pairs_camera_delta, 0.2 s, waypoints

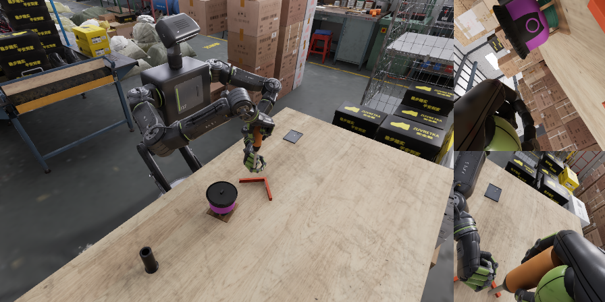R 114 -48 926, 0 75 66, 82 -38 44, 28, tips 14 26 124, 24 70 125, 6 68 125, -10 43 56, -22 42 51. L 155 83 1069, 66 61 -44, 74 -41 53, 0, tips 18 -39 107, 20 -51 108, 7 -44 64, -10 -42 57, -22 -41 52. Base. Camera 884, -1 -77 -64

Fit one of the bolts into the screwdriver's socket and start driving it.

R: position x=+31 y=-14 z=+17 rotation rx=+0.0 ry=-0.1 rz=-0.2 grip=-15 thumb thumb_x=+2 thumb_y=+21 thumb_z=-6 index index_x=-1 index_y=-11 index_z=-3 middle middle_x=+0 middle_y=-9 middle_z=-3 ring ring_x=+0 ring_y=+0 ring_z=+0 little little_x=+1 little_y=-1 little_z=+1 | L: position x=+2 y=-4 z=+0 rotation rx=-1.9 ry=+4.3 rz=+1.1 thumb thumb_x=+1 thumb_y=-4 thumb_z=-2 index index_x=+1 index_y=+4 index_z=-2 middle middle_x=+0 middle_y=+0 middle_z=+0 ring ring_x=+0 ring_y=+0 ring_z=+0 little little_x=+1 little_y=+0 little_z=+0 | base forward=+0 left=+0 turn_left=+0.0
